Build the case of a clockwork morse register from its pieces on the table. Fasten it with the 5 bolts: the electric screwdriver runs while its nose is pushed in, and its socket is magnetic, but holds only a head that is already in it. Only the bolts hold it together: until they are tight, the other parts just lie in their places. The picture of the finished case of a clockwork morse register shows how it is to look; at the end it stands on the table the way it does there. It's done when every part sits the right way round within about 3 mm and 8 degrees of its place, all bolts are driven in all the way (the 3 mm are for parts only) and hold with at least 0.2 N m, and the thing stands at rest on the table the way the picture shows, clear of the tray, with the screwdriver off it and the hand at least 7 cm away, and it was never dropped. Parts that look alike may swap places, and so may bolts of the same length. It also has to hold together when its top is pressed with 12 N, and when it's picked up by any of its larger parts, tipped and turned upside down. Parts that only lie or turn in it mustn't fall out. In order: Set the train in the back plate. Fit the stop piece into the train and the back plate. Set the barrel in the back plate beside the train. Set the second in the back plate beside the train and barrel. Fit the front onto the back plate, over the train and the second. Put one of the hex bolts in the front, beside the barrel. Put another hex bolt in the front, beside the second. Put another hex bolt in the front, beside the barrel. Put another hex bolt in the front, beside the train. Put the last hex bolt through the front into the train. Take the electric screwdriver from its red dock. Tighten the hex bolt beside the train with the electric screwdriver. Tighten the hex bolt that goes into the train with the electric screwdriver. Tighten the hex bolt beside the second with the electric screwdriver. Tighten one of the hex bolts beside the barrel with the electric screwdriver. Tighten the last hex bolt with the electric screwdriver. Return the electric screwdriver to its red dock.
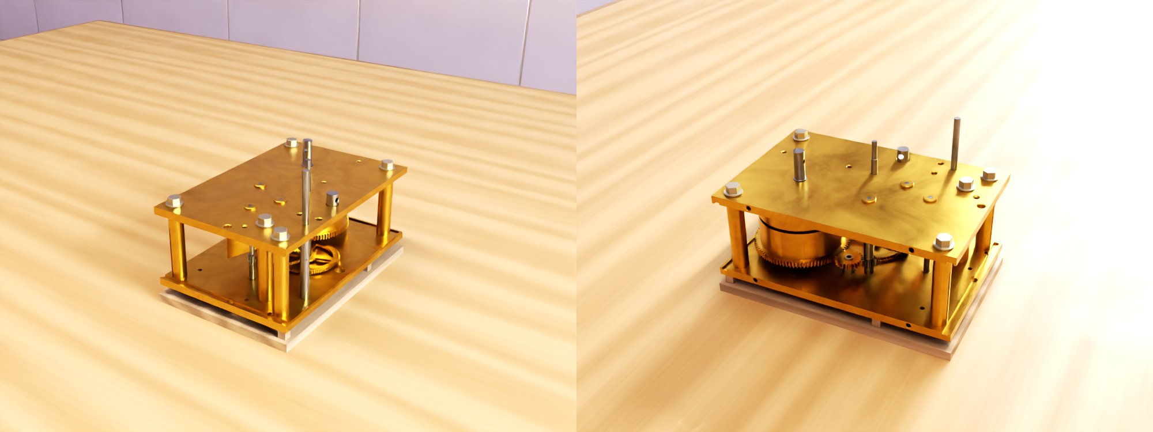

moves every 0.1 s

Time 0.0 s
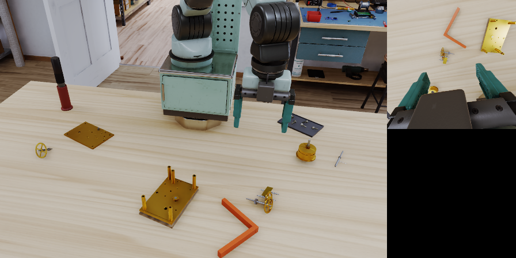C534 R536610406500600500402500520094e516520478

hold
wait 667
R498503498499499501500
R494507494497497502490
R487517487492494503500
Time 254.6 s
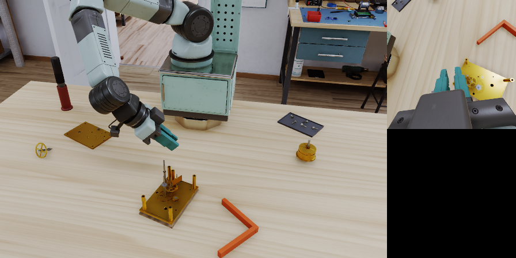C534 R489645436562577518512513402015e430551487

R547505514511518513500
R547507514511518512500
R547506514510519512500
R547504513509520512500
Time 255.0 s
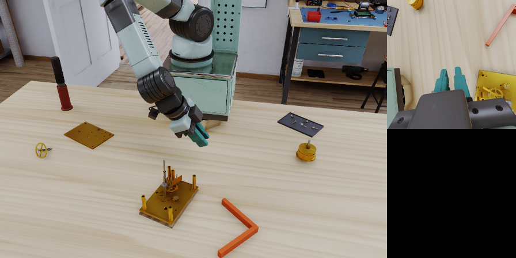C534 R510648443551585514480528406015e447538480

R547504513509520512500
R548505513509520512500
R549505514508520512500
R548505515507521511505
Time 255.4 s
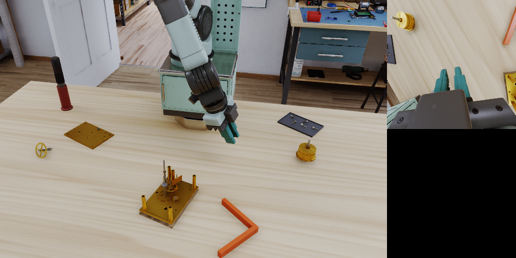C534 R531650449539592512448532421015e473528472

R548505514506522511500
R548505514505522511500
R547505515504522511500
R546506516504522511500
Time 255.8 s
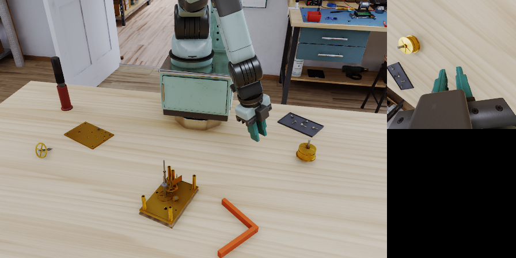C534 R551652455526596507420526446020e504523473

R549507516503522510500
R550507514502522510500
R549507513501522510500
R549506513501522509500
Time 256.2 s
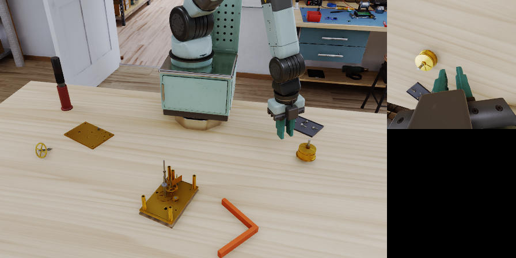C534 R573655461513599504403513478020e537524484

R548506513500522509500
R546506513499521509500
R537510512499517507500
R525513509499511504500
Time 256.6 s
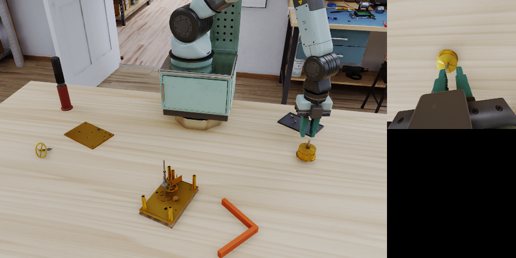C534 R591659466501600501400501506020e559531500

R512512505499506502500
R504509502
R501504500
hold
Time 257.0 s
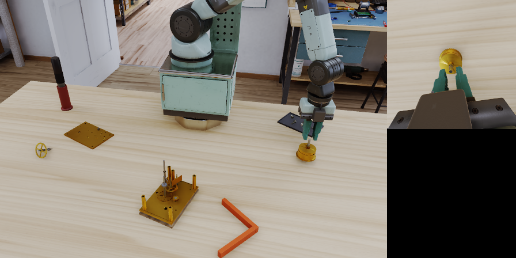C534 R593662467500600500400500510020e564535501

hold
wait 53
R500503500
R501506500
R501509499
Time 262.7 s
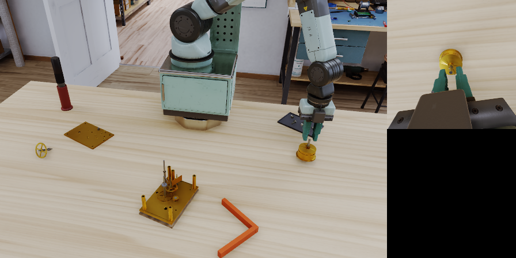C534 R593663467500600500400500510020e564536501

R500512499
R500511499
R501507499
R501504500
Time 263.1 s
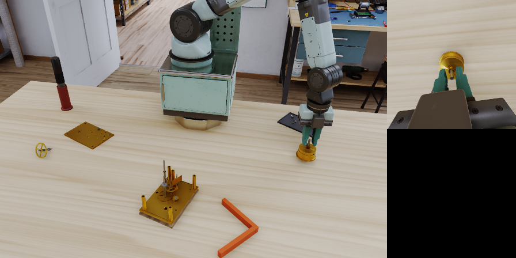C534 R593668466500600500400500510020e566539499

hold
hold
R500500500500500500480
hold
hold
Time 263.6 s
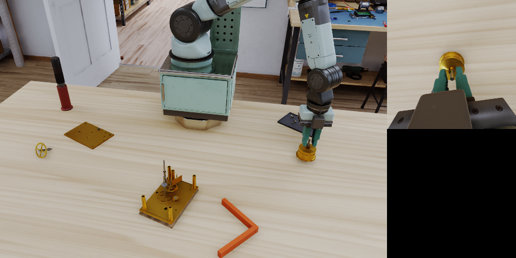C534 R593668466500600500400500510012e566540499

hold
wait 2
R500499500
R500497500
R500494500
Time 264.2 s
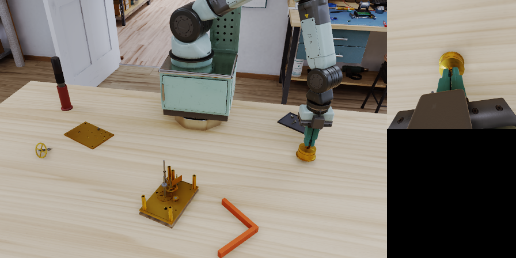C534 R593668467500600500400500510007e566539499

R500488500
R500481500
R501483499
R500489500
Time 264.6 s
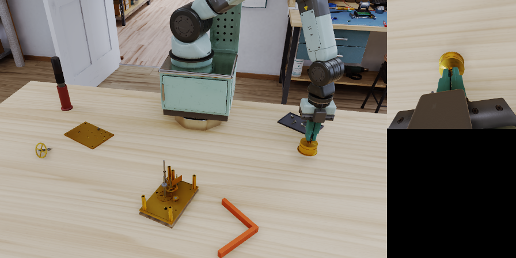C534 R593662466500600500400500510007e564535501

R500495500
hold
hold
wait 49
R499498500
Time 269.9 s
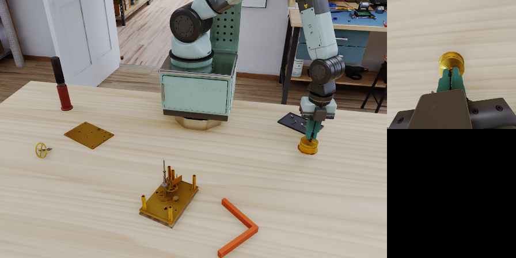C534 R593661466500600500400500510007e563535502

R495498498500498500500
R487497494500495500500
R475494487500490500500
R463492481500485500500
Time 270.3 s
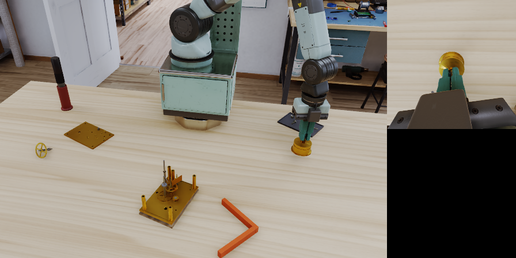C534 R585660462500600500400500498007e560533498

R457491479501483500500
R454490477500482500500
R454492477500481500500
R453493476500481501500
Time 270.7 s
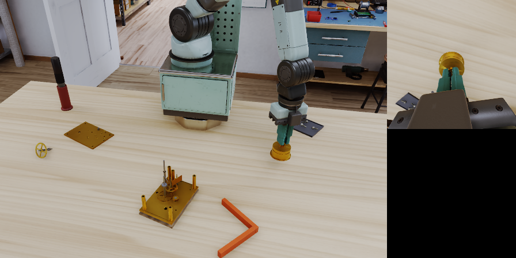C534 R564656452500600501405500470007e545527488

R453492476500481501500
R454491476500481500500
R453491476500482500500
R454491476500482500500
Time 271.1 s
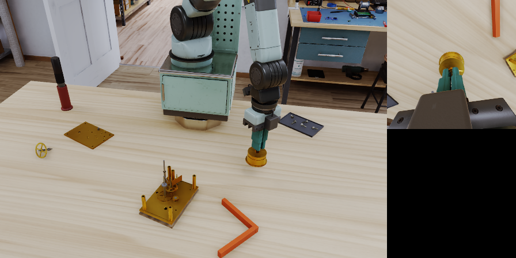C534 R544653442500600500417500444007e529524479

R454492476500481500500
R453492475500481500500e466498489
R452492475500481500500
R453493476500482500500
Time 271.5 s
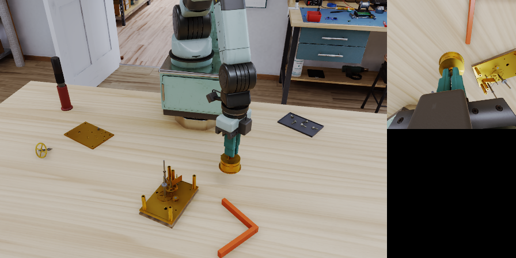C534 R523650431500600501437501422007e513523474

R454492475500482500500
R454491475500481500500
R453491476500481500500
R455492478499482500500
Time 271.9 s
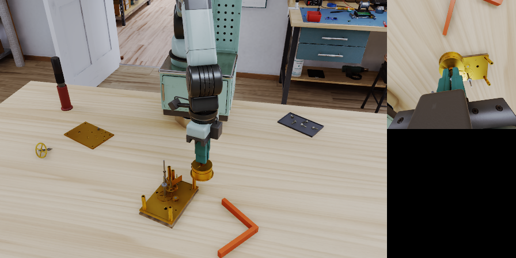C534 R502647420500600501462501408007e496525471

R453492476499481501500
R454495476500482500500
R459501478500484500500
R469509484500488500500
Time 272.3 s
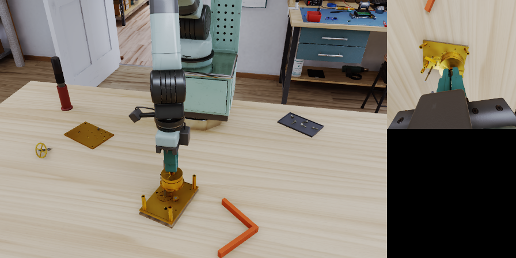C534 R483646410500600501487501401007e482529468

R483519491500493500500
R494527497499497500500
R499529500
R500526501
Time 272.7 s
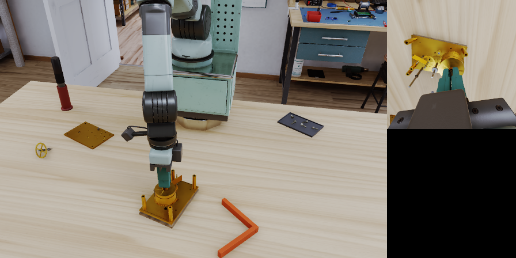C534 R480659409500600500491500400007e479537463

R500515500
R500506500
R500502500
hold
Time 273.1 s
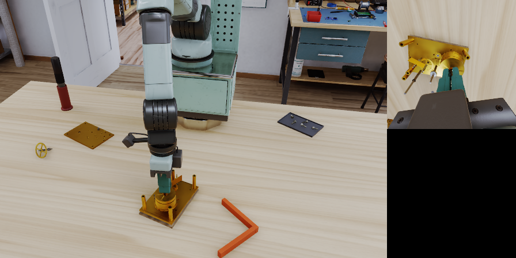C534 R480662409500600500491500400007e478540461

hold
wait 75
R499500500
R499501500
R499501500
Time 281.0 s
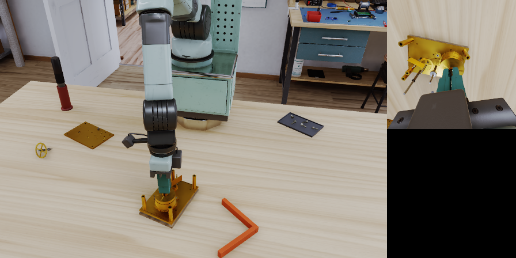C534 R480663409500600500491500400007e478541460

R500501500
R500502500
R500502500
R500501500
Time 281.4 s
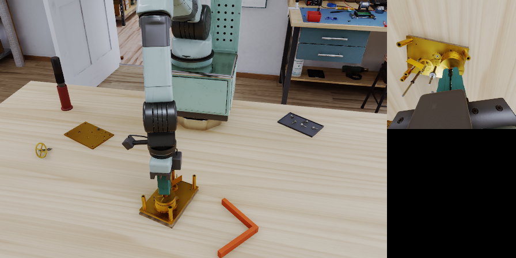C534 R480664409500600500491500400007e478541460

R500501500
R499502500500499500500
R499502500
R500501500
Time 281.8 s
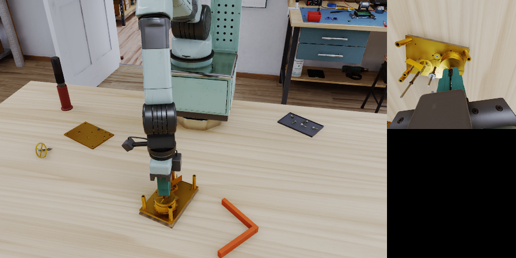C534 R480665409500600500492500400007e478542459

R500500500
hold
R500499500
R500499500500501500500
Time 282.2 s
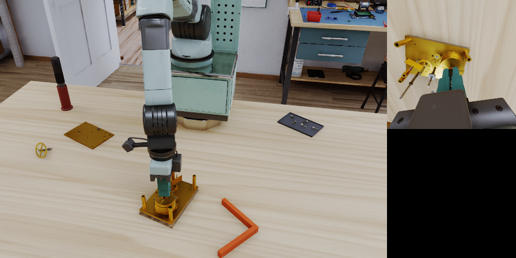C534 R480665409500600500492500400007e478543459

R500500500500502500500
hold
R500499500500501500500
R500499500500500500500
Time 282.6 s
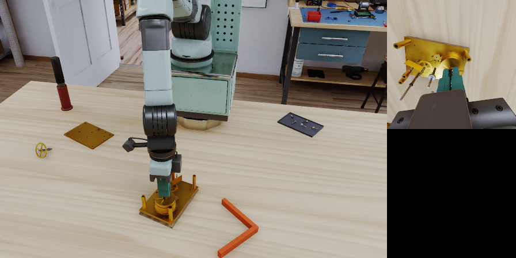C534 R480666409500600500489500401007e478543459

R500500500500499500500
R500501500
R500500500500499500500
R500500500
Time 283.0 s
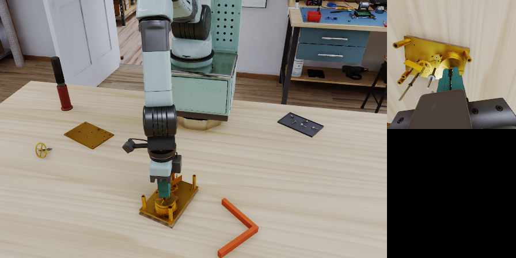C534 R480666409500600500491500400007e478543459

hold
hold
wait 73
R500501500500500500514
R500501500500500500511
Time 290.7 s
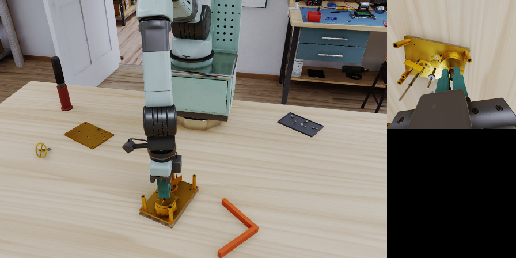C534 R480666409500600500491500400018e478543459

hold
hold
hold
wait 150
R500496500
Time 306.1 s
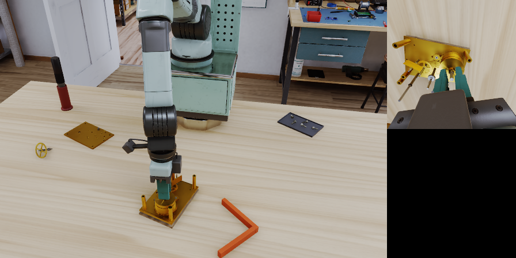C534 R480666409500600500491500400018e478543459

R500491501
R498481502
R494469504502500501500
R483470509504498501500
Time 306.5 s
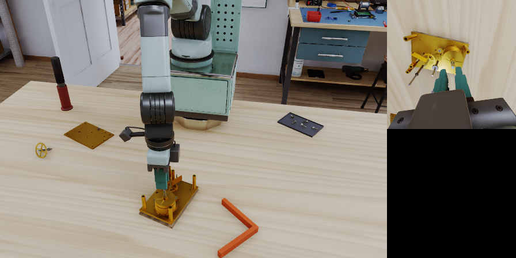C534 R478656410499600502492502400018e478538462

R470481515507497502500
R459495521510496503500
R454503525511495503500
R451508526511495502500
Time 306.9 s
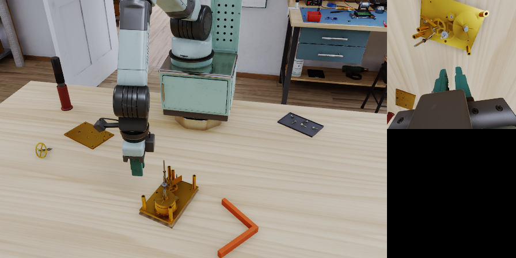C534 R459654420495599516498516401018e471536466

R451509525511496502500
R450508525512496503500
R451506526512495503500
R452507526511495502500
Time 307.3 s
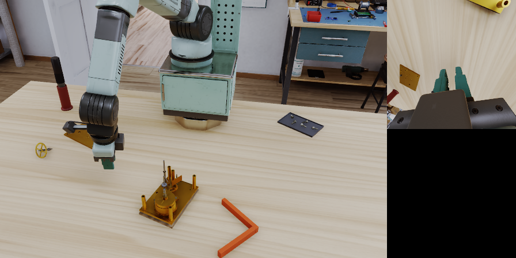C534 R438658431490594533504533406018e461542466

R452508525511496502493e484519497
R451507524512496502500
R450506525512496502500
R450506527512496502500
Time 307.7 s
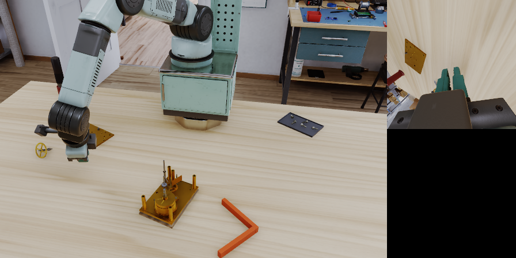C534 R415661442485586548508550414011e453551465

R451506527512496501500
R452506525511496501500
R450506525511495501500
R449506526512496501500
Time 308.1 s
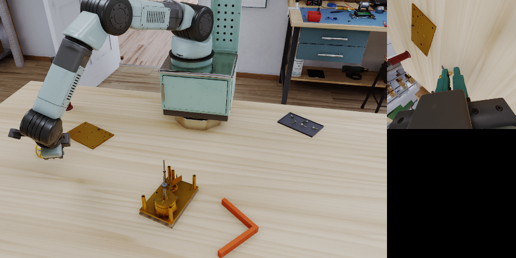C534 R394663454481576562513564424011e444563466

R452506525512496501500
R451507526512496501500
R452507525512497500500
R459507521510497500500
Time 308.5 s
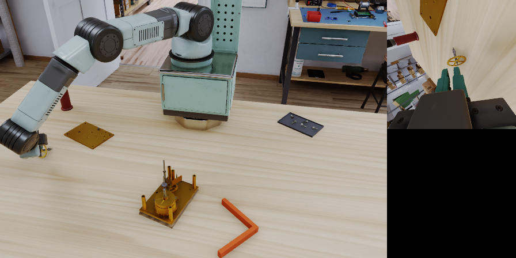C534 R372666465478564574516577438011e436582468

R469506516508497501500
R480506510505498501500
R492507505
R498505501
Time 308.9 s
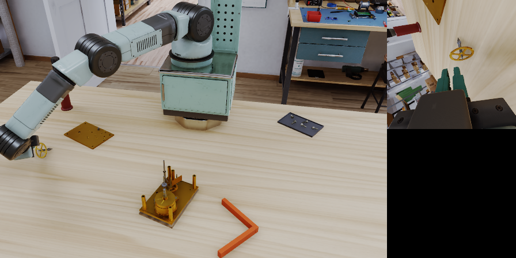C534 R365669469476559577517580443011e433594471

hold
hold
hold
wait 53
R500502500
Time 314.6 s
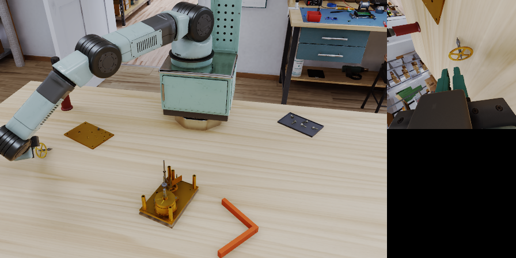C534 R365669469476559577517580443011e433594471

R501506500
R501511500
R502516500
R502516502
